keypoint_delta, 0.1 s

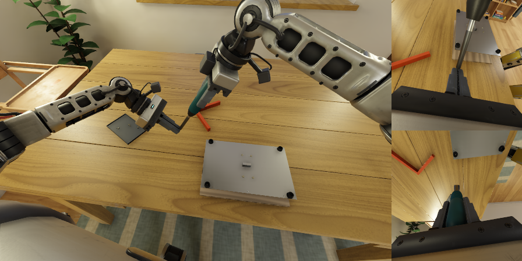R 17 282 349, -41 90 11, -3 10 -99, 31. L -66 433 369, 76 62 -20, -25 0 -97, 2. Base. Head 18 50. Camera 534, 0 77 64, 100 0 0

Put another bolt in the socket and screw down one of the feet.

R499498498499501492500500512 L500500500500501504498501495 B500500500 E500500
